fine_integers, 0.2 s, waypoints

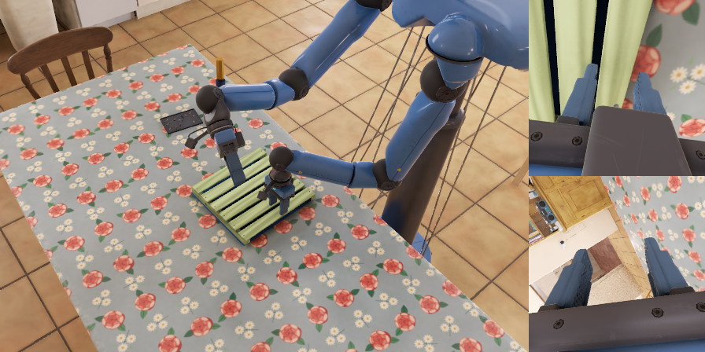R 609 224 407, -14 83 -55, -9 -56 -82, 58. L 442 77 70, 0 0 -100, -42 91 0, 42. Base. Camera 818 1112 1414, -20 -64 -74, -96 27 2
60909,22439,40739,-21549,169,1991,5819,44249,7658,7029,6707,-30642,57,4242,0,0,0

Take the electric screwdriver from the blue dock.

60903,22445,40740,-21537,188,1969,5819,44166,7722,8290,6701,-30618,34,4242,-2,9,-1
